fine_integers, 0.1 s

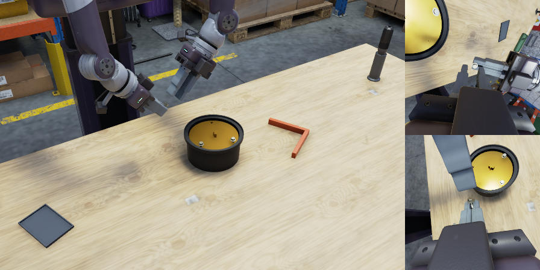R 415 -21 927, -1 65 -76, 100 -5 -5, 5. L 419 29 964, 0 -64 -76, 1 -76 64, 21. Base. Camera 1209 -379 1517, -67 41 -62, 53 85 0
41520,-2089,92691,-18593,-17435,-6374,457,41860,2859,96362,24413,128,-49,2097,0,0,0

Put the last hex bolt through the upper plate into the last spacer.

41240,-1521,92941,-17945,-17945,-6661,13,41632,2811,96521,24301,32,-27,2097,-4,8,1
